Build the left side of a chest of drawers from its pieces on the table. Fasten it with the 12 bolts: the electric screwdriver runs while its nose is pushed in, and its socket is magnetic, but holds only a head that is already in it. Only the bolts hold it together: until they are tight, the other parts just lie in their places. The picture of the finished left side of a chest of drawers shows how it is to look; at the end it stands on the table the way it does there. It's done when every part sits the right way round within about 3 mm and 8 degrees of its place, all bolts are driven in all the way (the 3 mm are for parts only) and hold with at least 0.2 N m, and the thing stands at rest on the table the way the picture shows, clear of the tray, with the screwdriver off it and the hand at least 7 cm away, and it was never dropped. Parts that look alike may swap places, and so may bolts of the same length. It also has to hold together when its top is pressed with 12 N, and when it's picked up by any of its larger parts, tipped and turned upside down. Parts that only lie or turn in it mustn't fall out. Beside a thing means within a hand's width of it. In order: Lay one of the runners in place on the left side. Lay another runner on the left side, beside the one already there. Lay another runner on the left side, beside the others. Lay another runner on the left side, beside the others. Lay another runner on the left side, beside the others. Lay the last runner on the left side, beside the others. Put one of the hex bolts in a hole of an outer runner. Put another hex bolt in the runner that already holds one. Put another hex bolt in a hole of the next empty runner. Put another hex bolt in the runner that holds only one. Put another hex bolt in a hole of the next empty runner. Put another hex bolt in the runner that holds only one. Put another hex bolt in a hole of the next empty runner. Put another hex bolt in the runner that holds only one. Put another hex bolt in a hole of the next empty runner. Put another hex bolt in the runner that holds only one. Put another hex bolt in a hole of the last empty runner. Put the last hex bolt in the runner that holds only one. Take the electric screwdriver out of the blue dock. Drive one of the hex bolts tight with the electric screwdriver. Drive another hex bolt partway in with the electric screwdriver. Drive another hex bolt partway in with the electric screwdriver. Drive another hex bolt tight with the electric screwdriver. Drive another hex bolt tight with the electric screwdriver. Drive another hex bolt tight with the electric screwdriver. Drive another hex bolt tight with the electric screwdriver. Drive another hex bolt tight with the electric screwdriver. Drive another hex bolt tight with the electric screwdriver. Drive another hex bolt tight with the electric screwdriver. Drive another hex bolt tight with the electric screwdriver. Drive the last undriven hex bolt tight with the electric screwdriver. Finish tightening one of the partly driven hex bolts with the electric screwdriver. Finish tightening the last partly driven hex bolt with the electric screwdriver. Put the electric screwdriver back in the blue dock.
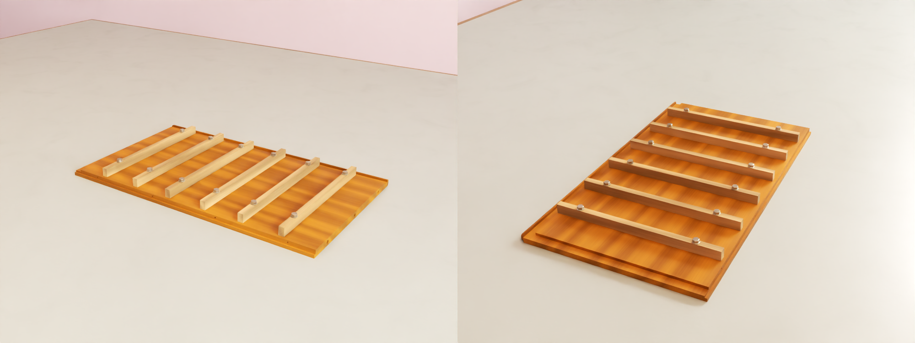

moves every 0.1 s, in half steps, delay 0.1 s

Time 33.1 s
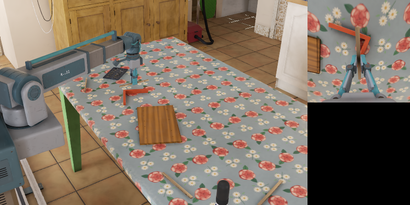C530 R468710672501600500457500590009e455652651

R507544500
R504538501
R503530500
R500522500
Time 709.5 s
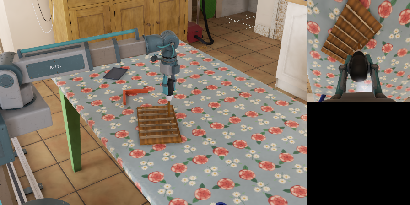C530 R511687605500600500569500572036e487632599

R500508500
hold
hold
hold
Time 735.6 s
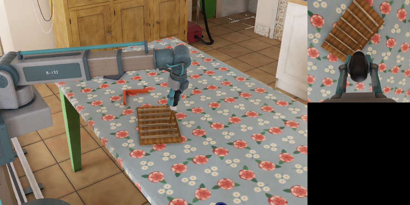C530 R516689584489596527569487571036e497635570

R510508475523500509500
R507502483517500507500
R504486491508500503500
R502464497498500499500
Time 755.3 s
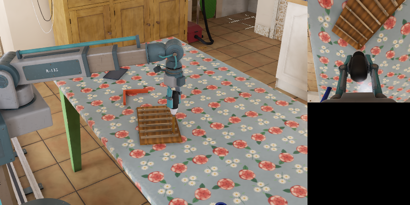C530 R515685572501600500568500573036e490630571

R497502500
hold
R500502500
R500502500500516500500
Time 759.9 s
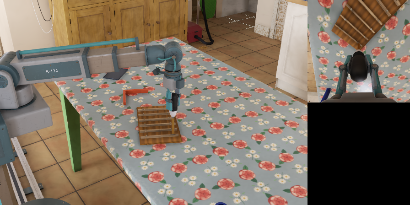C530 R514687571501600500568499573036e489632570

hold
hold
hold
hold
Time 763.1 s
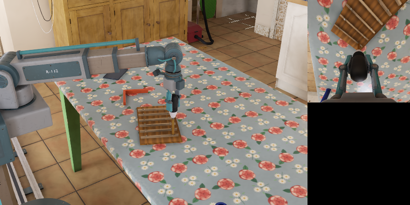C530 R514688571501600500568499573036e489633570

R500516500
hold
R500518500
R500520500
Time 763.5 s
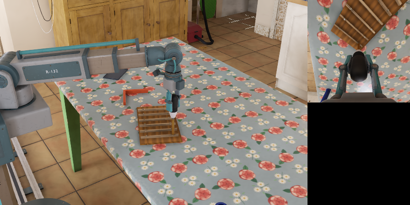C530 R514688571501600500568499573036e489633570

hold
R500522500
hold
hold
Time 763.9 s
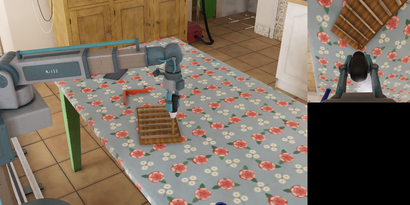C530 R514689571501600500568499573036e489633570

hold
hold
hold
hold
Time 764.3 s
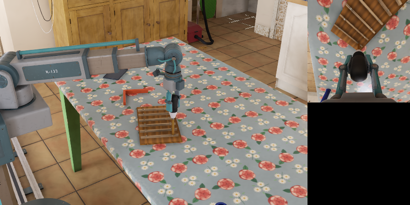C530 R514689571501600500568499573036e489634570

hold
hold
hold
hold
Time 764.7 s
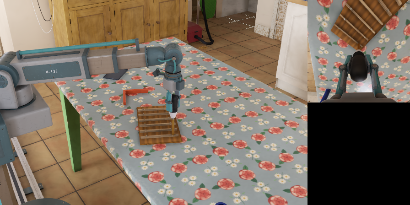C530 R514689571501600500568499573036e489634570

hold
hold
hold
hold
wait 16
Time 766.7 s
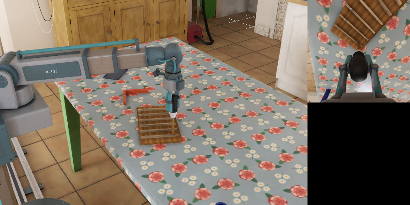C530 R514689571501600500568499573036e489634570

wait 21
R500516500
R500508500
R499502502
R496500502498500499500
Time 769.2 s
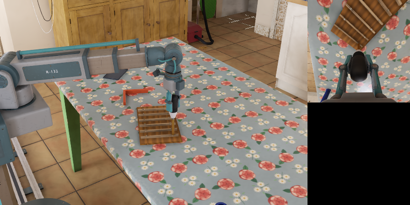C530 R514689571501600500568499573036e489633570

R492500504498500496500
R487502505497500490500
R481506506496500485500
R474506509495500479500
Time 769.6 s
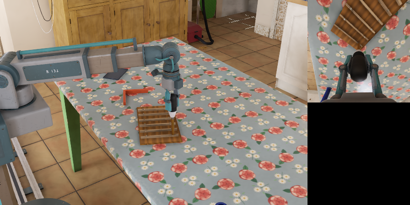C530 R513688572505600498568498573036e487633571

R468508511493500475500
R462510512491500471500
R459512513490500469500
R459512513490500469500
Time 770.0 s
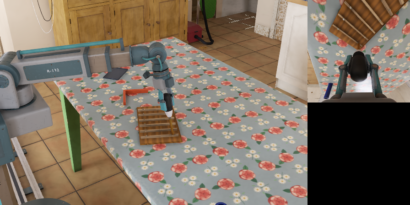C530 R508689574519598493567492574036e474634575

R462512512492500470500
R466512510491500474500
R471510509493500478500
R480504508494500484500
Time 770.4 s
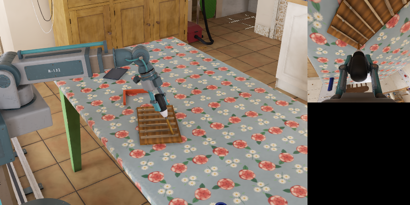C530 R501690576536592488565484574036e457638579

R484490506
R485468504502500504500
R482454505505500513500
R477456508509500526500
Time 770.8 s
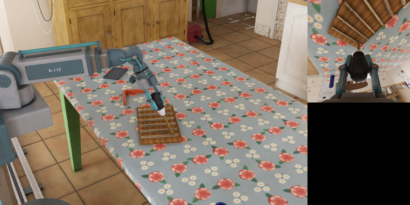C530 R498688577539591487564483574036e451638581

R470466511510500534500
R469476513511500537500
R468486511511500537500
R470494511510500534500
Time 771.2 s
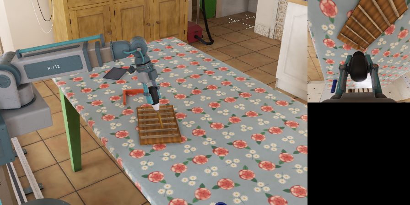C530 R494682578522597492567491574036e456631580

R474500509510500531500
R479506509509500526500
R483510507508500520500
R488516506505500513500
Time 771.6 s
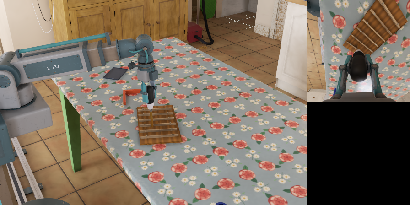C530 R489683580505600498568498573036e462629579

R493516503
hold
R497504500500500503500
hold
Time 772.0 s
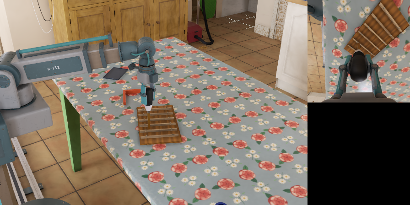C530 R488685581501600499568500573036e463631578

R500500500
hold
hold
R500498500
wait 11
R496498499
R487500498
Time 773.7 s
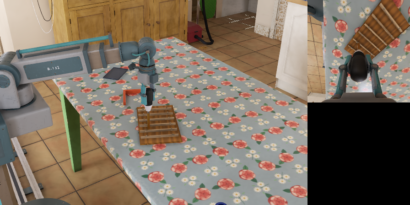C530 R488685581500600500568500573036e464631578

R482500497
R481500496
R485500497
R491500499
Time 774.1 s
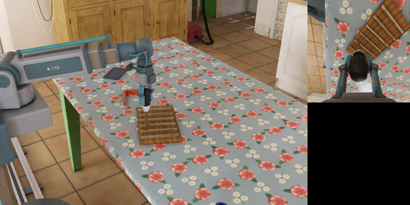C530 R486686580500600500568500573036e462631578

R496500499
R498502499
R500502500
R502502501
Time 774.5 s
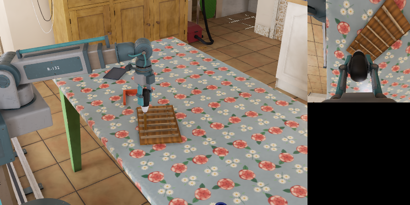C530 R485686580500600500568500573036e460632578

R500502503
hold
hold
R497502500
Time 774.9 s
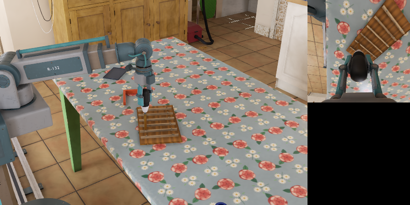C530 R485686580500600499568501573036e461632578

hold
R498502499
R500502497
R501502496
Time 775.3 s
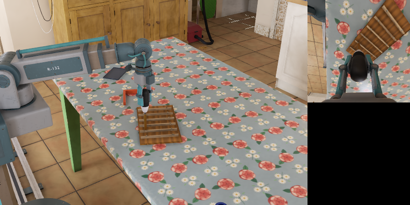C530 R485686580500600499568500573036e460632578

hold
R501502498
hold
R502502501
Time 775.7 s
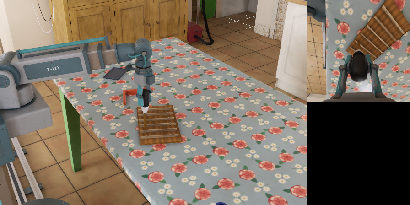C530 R485686580500600500568500573036e460632577

hold
R500502500
R498502499
R498504499
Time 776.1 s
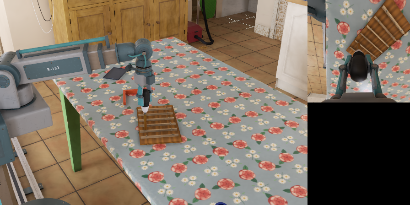C530 R485687580500600500568500573036e461632577

R498506499
R498508499
R500510497
R500510497
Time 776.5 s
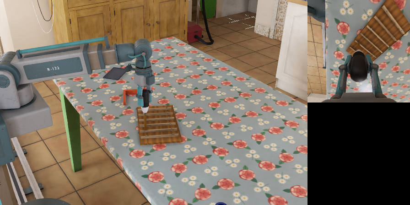C530 R485687580500600500568500573036e460632577

R500510497
hold
hold
hold
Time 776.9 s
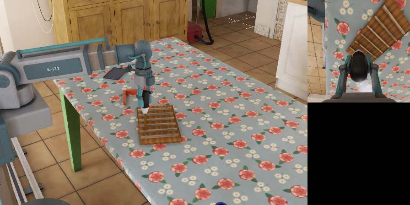C530 R485688580500600501568499573036e460633577

hold
hold
R500504500
hold
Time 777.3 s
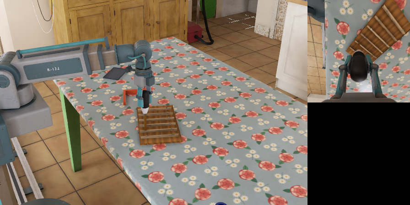C530 R485688580500600501568499573036e460633577

hold
hold
hold
hold
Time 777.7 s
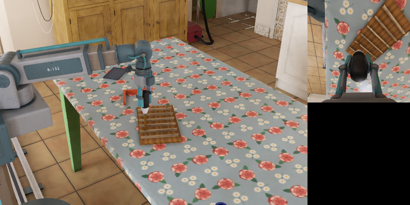C530 R485688580500600500568500573036e460633577

hold
hold
hold
hold
